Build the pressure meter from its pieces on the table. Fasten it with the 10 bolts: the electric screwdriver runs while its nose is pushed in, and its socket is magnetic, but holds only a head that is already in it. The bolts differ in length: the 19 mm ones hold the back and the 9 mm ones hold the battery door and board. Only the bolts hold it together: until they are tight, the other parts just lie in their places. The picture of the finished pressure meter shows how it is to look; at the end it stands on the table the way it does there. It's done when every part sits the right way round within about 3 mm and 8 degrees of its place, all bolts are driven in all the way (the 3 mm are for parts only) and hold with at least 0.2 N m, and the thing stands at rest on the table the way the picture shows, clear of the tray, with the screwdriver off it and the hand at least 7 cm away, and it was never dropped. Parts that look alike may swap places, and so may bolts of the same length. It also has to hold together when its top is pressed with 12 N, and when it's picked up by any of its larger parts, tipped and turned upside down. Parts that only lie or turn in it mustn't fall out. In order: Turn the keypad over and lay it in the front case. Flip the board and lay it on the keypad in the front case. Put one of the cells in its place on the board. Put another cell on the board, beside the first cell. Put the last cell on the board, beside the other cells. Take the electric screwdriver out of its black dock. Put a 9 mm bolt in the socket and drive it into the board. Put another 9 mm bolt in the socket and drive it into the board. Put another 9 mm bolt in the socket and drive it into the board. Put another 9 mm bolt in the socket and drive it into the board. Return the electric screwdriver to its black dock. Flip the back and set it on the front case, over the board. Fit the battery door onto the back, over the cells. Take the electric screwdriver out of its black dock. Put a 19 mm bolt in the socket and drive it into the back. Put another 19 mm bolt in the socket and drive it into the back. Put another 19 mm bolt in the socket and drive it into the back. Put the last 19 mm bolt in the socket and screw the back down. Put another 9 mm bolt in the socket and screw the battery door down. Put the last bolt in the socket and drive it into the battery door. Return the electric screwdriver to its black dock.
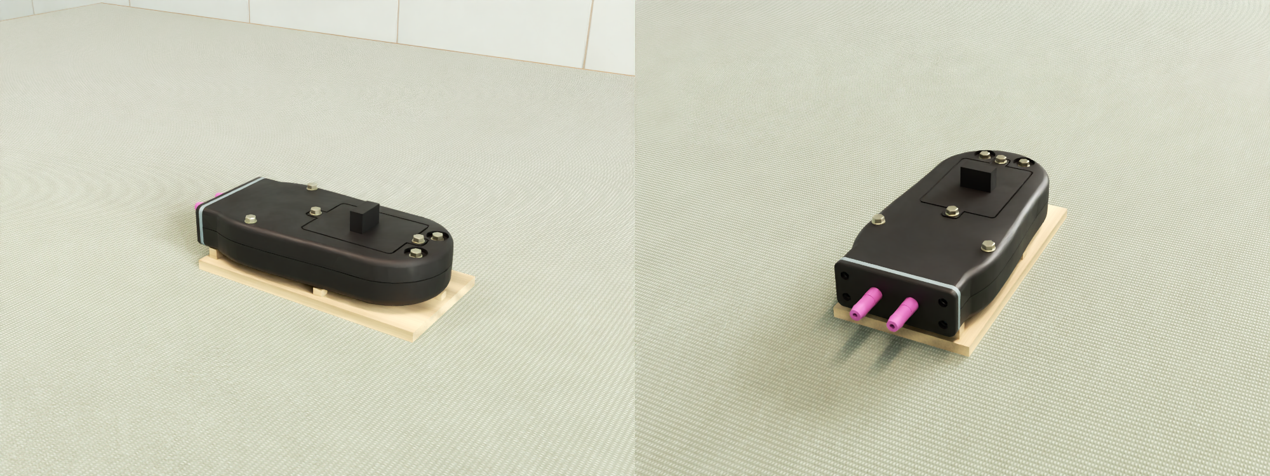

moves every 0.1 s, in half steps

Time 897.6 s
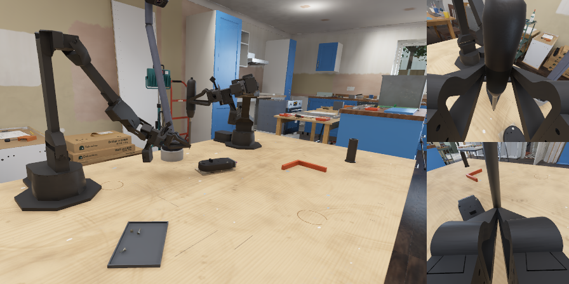C514 R489558459593536495493504400000 L486517462404527504503496600032

hold
hold
hold
hold
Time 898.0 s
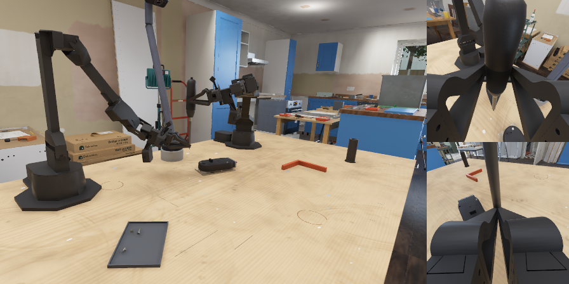C514 R489558459593536495493504400000 L486516462404527504503496600032

hold
L496430522
R504480499 L498442515491500505500
R505482503503500495516 L501454510
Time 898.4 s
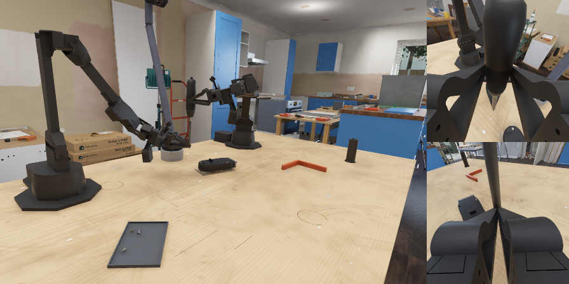C514 R489558459593536495493504400000 L486516462404527504503496600032

L502456509
hold
hold
hold
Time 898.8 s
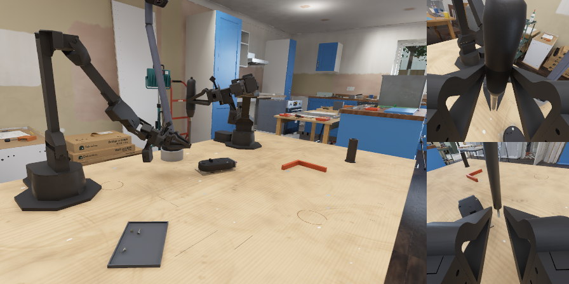C514 R489558459593535495494504400016 L486516462404527504503496600032

hold
hold
hold
hold
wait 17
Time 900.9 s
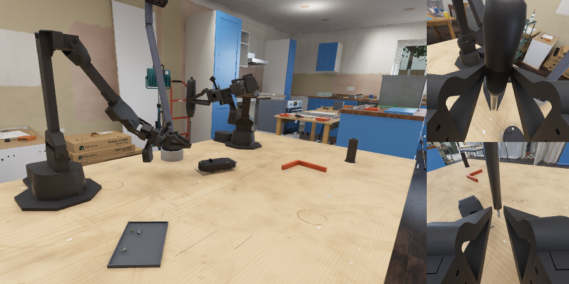C514 R489558459593535495494504400016 L486516462404527504503496600032

hold
hold
hold
hold
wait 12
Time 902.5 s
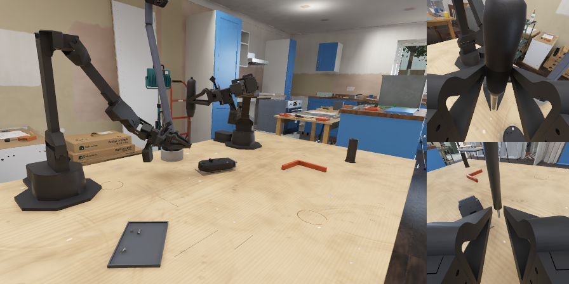C514 R489558459593535495494504400016 L486516462404527504503496600032

hold
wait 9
R497484503 L501456507
R480484502 L500456506493500504500
R460482501 L500454506
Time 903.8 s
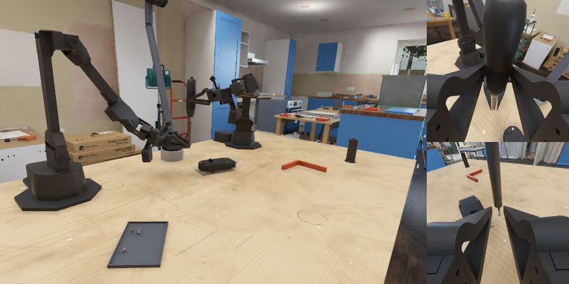C514 R487558459593535495493504400016 L486516462404527504503496600032

R448482498 L498450507
R451482493504504496500 L497446508
R467482484509510498500 L497434511494492505500
R486482467516522499500 L498426510494482505500
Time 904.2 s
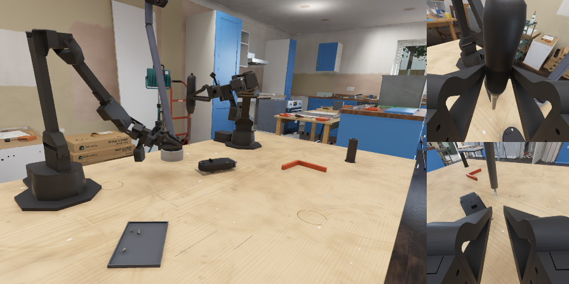C514 R481558459593536494492505400016 L486513462404527503502496600032

R503478444525536501500 L501426507497468505500
R512476420534554502500 L508418512496456504500
R513476400545570503500 L520432520497444500500
R506480393551580503500 L534460526500440497500
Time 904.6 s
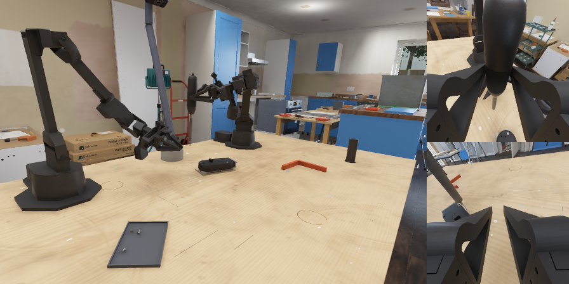C514 R481558446587542474463519409016 L488514459406528481477489597032

R493486391555586502500 L546488537502440493500
R480494394556586503500 L550506544502444490500
R472498402556586503500 L547516547500454492500
R464502414558586505500 L539514543499464493500
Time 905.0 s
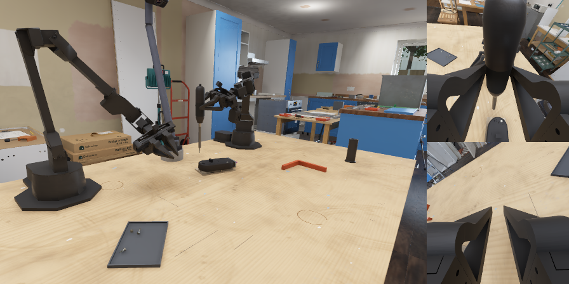C514 R478560431570555454431535437016 L494522463416536459452486587032

R457504428559586503500 L526506535495476497500
R455506444559586503500 L516500524494486500500
R453506459558584502500 L506502513496494501500
R452506473559584503500 L500502506499496501500
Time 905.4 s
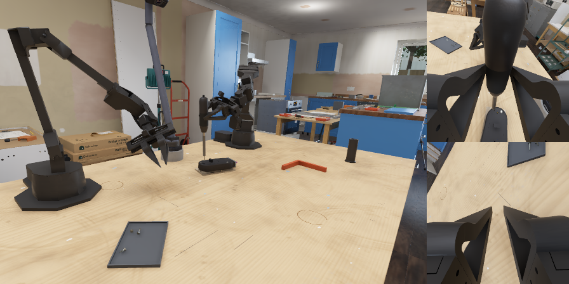C514 R471564421543573446410542486016 L498531466421540453444485581032

R452506489561584502500 L499492501
R457504503561582502500
R464500516562582501500
R470492527564580502500
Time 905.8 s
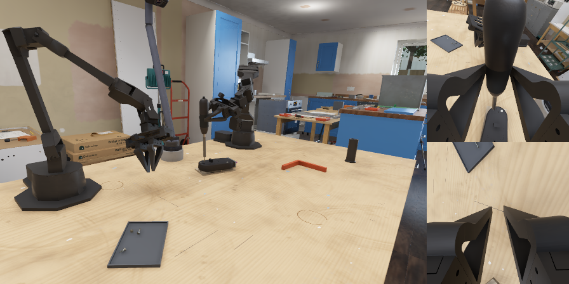C514 R461568420514591460416532544016 L498532466422540452443485581032

R479484537565580501500 L497482503
R493478546562576501500
R516476550558568499500
R540474550551558500500
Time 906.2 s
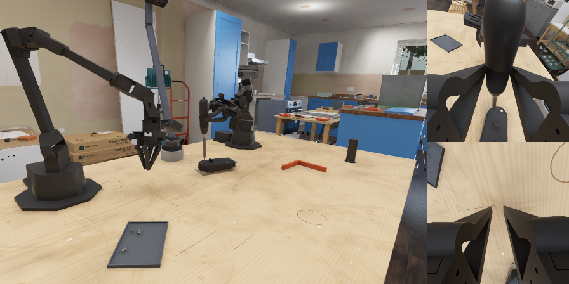C514 R459567427501599488440510580016 L498533466422541452443485581032

R568474544540544499500
R590480535527530500500
R606486526516518499500
R605492519
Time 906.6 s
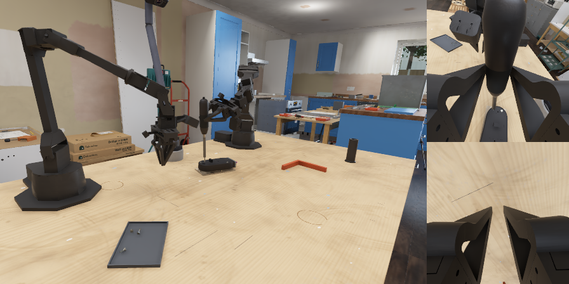C514 R469565432499600502453498588016 L498533466422541452443485581032

R587496513
R562496509503504500484
R535492509504510502500
R513488512507522505500
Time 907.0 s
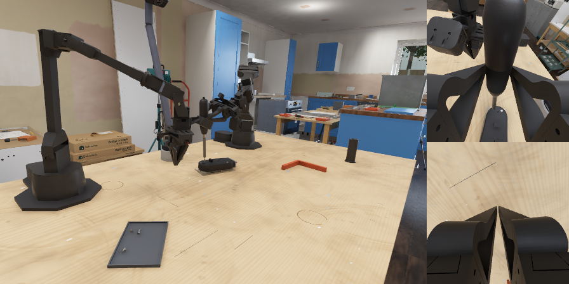C514 R480565433498600504456496589002 L498533466422541452443485581032

R496484517511536512500
R485478522514550519500
R477470528517564528500
R471464534519572534500
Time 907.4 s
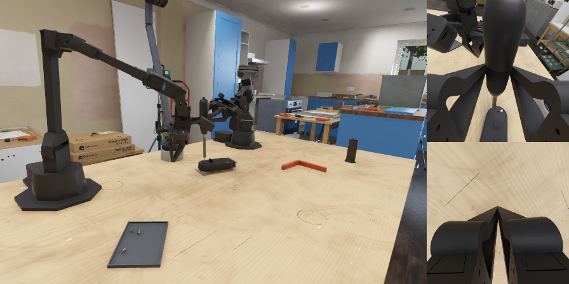C514 R476563437488598513484485598000 L498533466422541452443485580032

R470456538519576539500
R474452540519574542500
R483448542517570543500
R502448538516564542500
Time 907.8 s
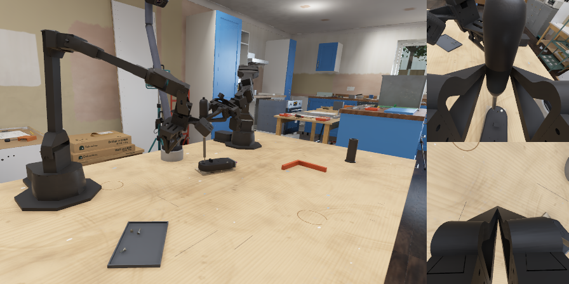C514 R472558442475593527524478595000 L498533466422541452443485580032

R529450536514558536500
R561456532513550529500
R590464529512540522500
R612474526510534518500
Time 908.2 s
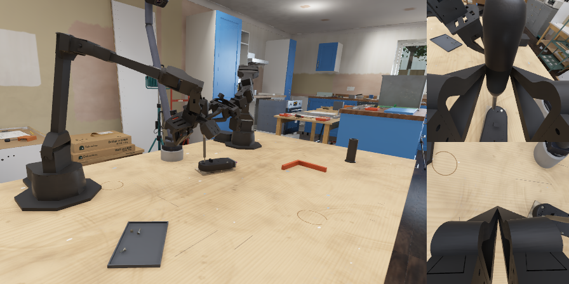C514 R480552448468585542556481581000 L498533466422541452443485580032

R622484522511530515500
R625492520509528513500
R622498517509528513500
R618502515509526513500
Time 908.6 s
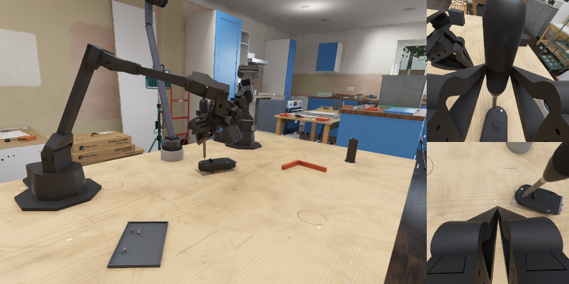C514 R496551451468581550568483571000 L498533466422541452443485580032

R610508512509524513500
R601514511509522513500
R593518508509520513500
R586524506509520513500
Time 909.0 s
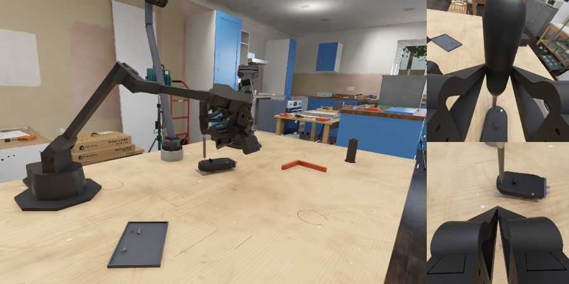C514 R514556453468575558579488560000 L498533466422541452443485580032

R578528503508520512500
R568532501506518513500
R556534503506516513500
R543532512508514512500
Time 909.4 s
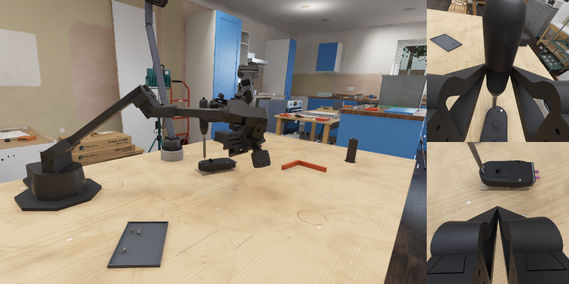C514 R524563453467570563586494551000 L498533466422541452443485580032

R529526533508510509500
R512510556507508505500
R492484585506504500500
R474468606504504496500
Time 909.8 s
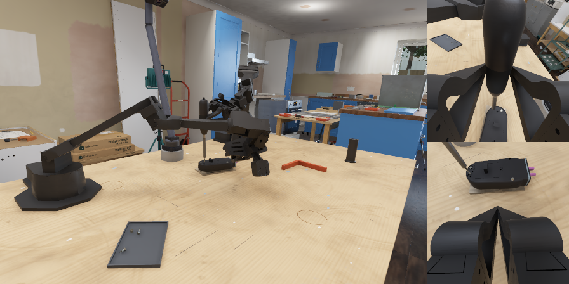C514 R525568459466567566588498547000 L498533466422541452443485580032

R455456618505502493500
R445442613
R445450597502500487500
R452466575
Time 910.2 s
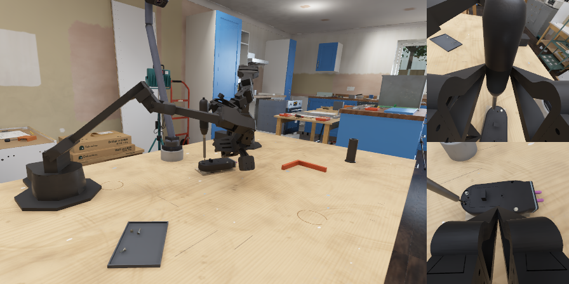C514 R517569477466566567589499546000 L498533466422541452443485580032

R466478552
R480488531502502490500
R489502518502502496500
R497506511
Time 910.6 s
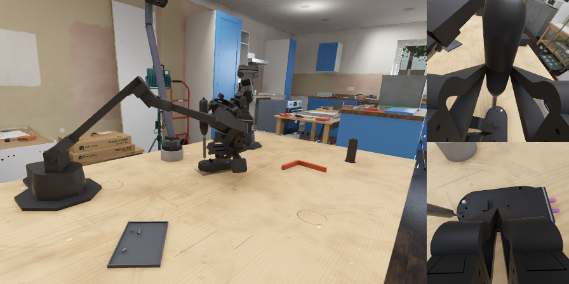C514 R513574481466567566589500546000 L498533466422541452443485580032

R501500507503500497500
hold
R500498503
hold
hold
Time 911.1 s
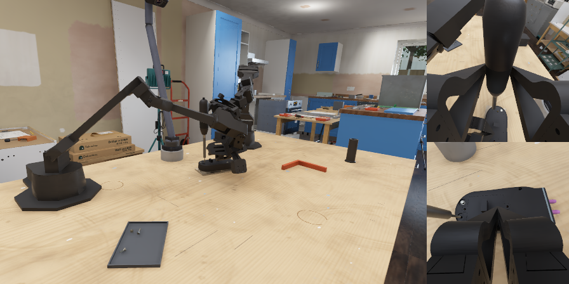C514 R513574482466566567589499546000 L498533466422541452443484580032

hold
hold
hold
L497476500
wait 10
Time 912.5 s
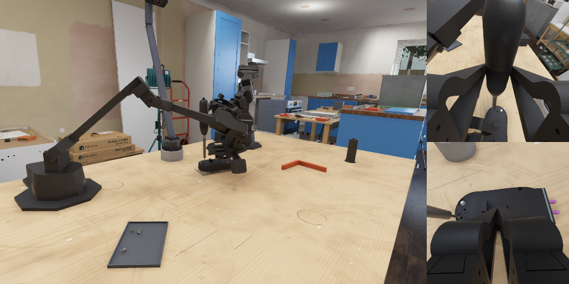C514 R513574482466566567589499546000 L498533466422541452443484580032

hold
hold
hold
hold
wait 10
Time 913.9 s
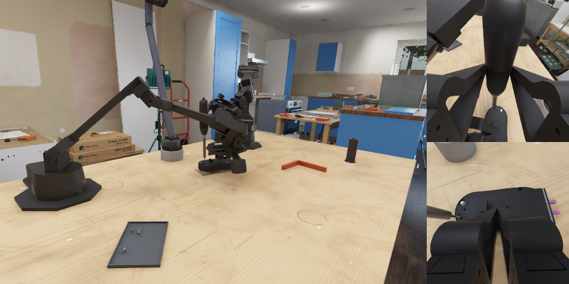C514 R513574482466566567589499546000 L498533466422541452443484580032

hold
hold
hold
hold
hold
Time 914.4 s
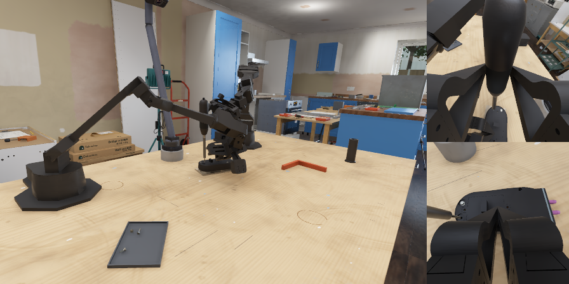C514 R512574482466566567589499546000 L498533466422541452443484580032

hold
hold
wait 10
L500478500494500505500
L504484502497498508500
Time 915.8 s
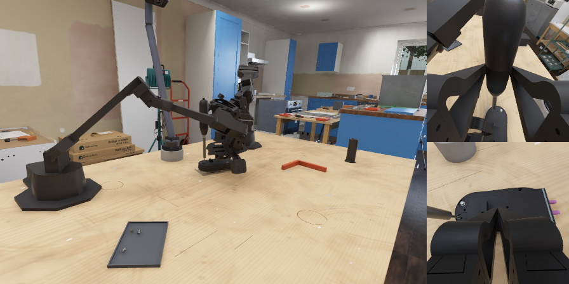C514 R512574482466566567589499546000 L498533466422541452443485580032

L505490503
L507494502498496507500
L503494500
L499492501
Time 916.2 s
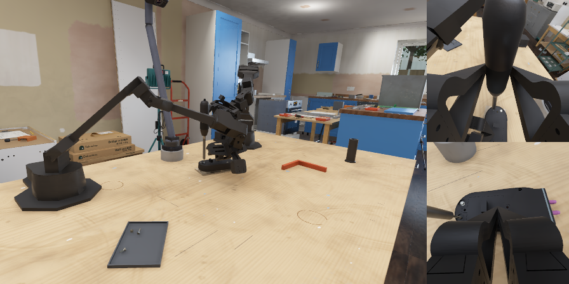C514 R512574482466566567589499545000 L498535467422539452443484580032

L497492500498498504500
L496494501
L496494501
L496494501
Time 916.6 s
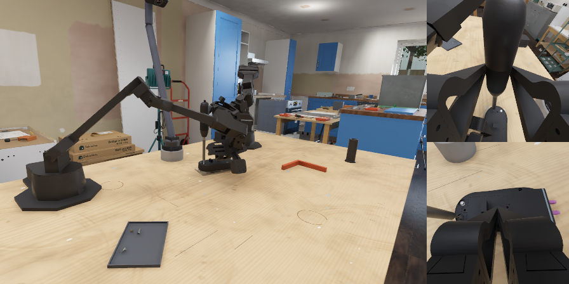C514 R512574482466566567589499545000 L499535467422539451442483580032

L497488497497500503500
L496482493494500503500
L496480490
L496478490493500501500
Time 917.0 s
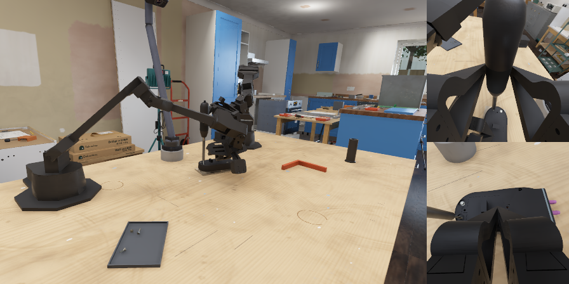C514 R512574482466566567589499545000 L498536466421538451442483580032

L496478490
L496472490
L497464497489500502500
L498454507486500502500
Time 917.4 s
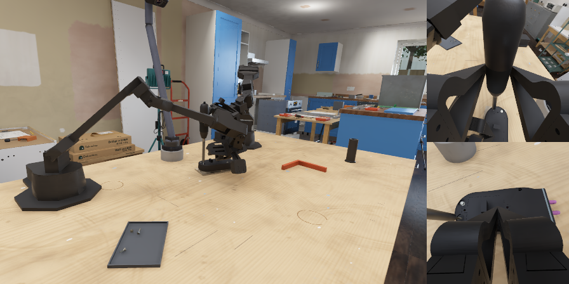C514 R512574482466566567589499545000 L498537466421538451442483580032

L501448516480500502500
L501448526479498503500
L501444531476498503500
L501442531476498503500
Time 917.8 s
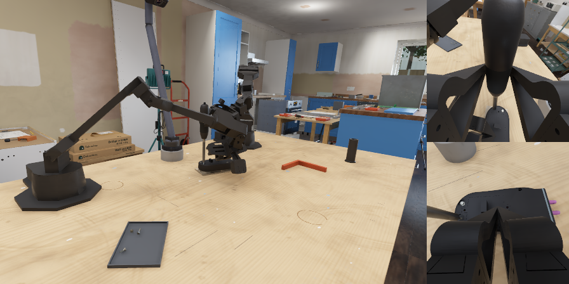C514 R512574482466566567589499545000 L498537468422537450442487581032

L500444530476498503500
L500446530477498504500
L500448527478498506500
L500450524481498506500
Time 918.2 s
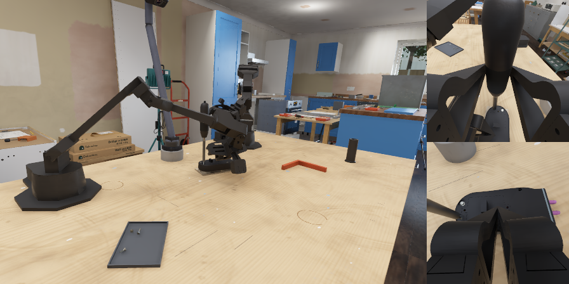C514 R512574482466566568589499545000 L499537471422533447442494581032

hold
hold
L498450510490500504500
hold
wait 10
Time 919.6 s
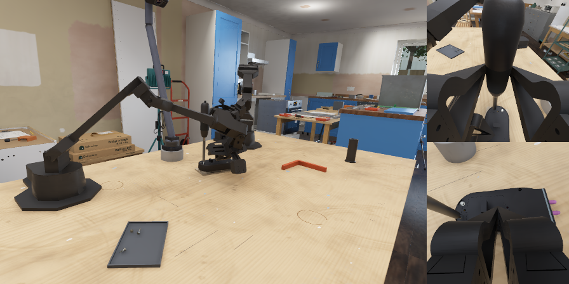C514 R512574482466566568589499545000 L499537473422531446442496581032

L498462507493500504500
R501502499 L497480505496500504500
R500504497496500498500 L496492504498500504500
R499508496 L496498504
R500510494 L497508503500500503500
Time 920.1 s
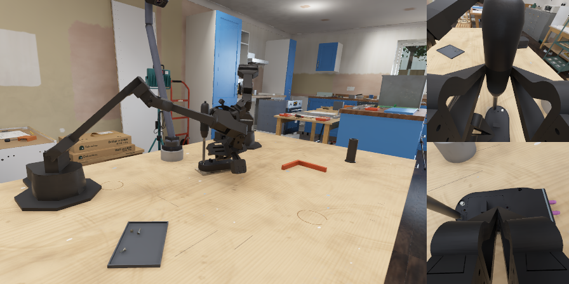C514 R512574482466566568589499545000 L499537473422530446442496581032

R499516493494500500500 L497520505503502500500
R498518491 L497524505504502499500
L498530507507502496500
L501536507
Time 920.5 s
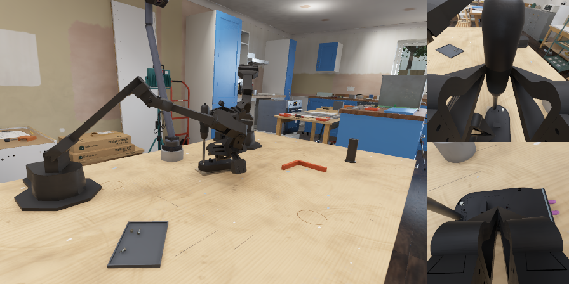C514 R513574482467566568589499545000 L499539473422530446442497582032

L502540509509502495500
L504546510510502493500
L504550510512502492500
L502554511
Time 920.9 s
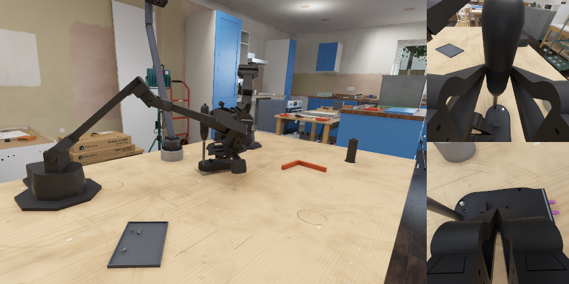C514 R513574482467566568589499545000 L499539473422531446442497582032

hold
L502556511
hold
hold
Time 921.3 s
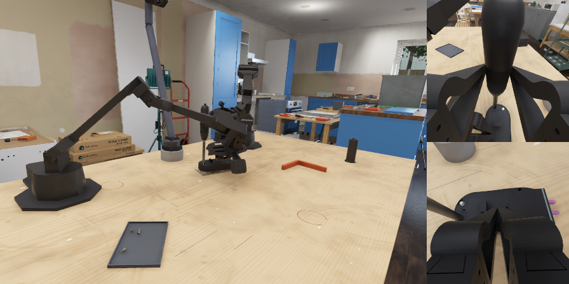C514 R513574482467566568589499545000 L499539473422531446443498582032

L502556511
hold
hold
L502556511
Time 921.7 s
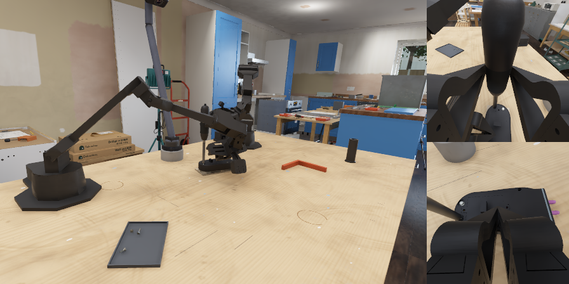C514 R513574482467566568589499545000 L499540473422531446443498582032

L502558511
hold
hold
L502558511
